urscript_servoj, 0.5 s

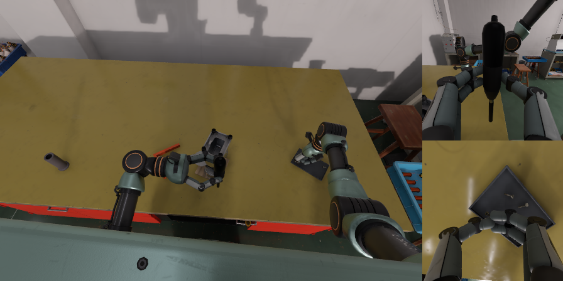R joints 26 15 54 14 -81 67, 541 -373 24, 1 1 -100, 24 -97 -1, 0, tips 0 -5 129, 12 4 130, -12 4 130. L joints -14 1 112 90 -90 6, 340 9 290, 0 -100 -2, -100 0 -3, 26, tips 0 21 145, 12 -22 146, -12 -22 146. Torso joints 811. Base. Camera 123 6 799, 54 5 -84, 10 -100 0
servoj([0.4555, 0.2641, 0.9478, 0.2504, -1.4128, 1.1723]) # right
rq_move(255) # right
set_thumb([0.000, -0.005, 0.129]) # right
set_index([0.012, 0.004, 0.130]) # right
set_middle([-0.012, 0.004, 0.130]) # right
servoj([-0.2466, 0.0231, 1.9562, 1.5697, -1.5638, 0.1106]) # left
rq_move(202) # left
set_thumb([0.000, 0.021, 0.145]) # left
set_index([0.012, -0.022, 0.146]) # left
set_middle([-0.012, -0.022, 0.146]) # left
set_torso([0.811])
set_base([0.000, 0.000, 0.0000])

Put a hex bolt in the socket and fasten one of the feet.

servoj([0.1531, 0.3113, 1.3764, 0.5833, -1.3923, 1.2720]) # right
set_thumb([0.000, -0.004, 0.128]) # right
set_index([0.012, 0.002, 0.129]) # right
set_middle([-0.012, 0.002, 0.129]) # right
servoj([-0.2479, 0.0162, 1.9571, 1.5638, -1.5663, 0.1099]) # left
rq_move(232) # left
set_thumb([0.000, -0.004, 0.135]) # left
set_index([0.012, -0.004, 0.140]) # left
set_middle([-0.012, -0.003, 0.139]) # left
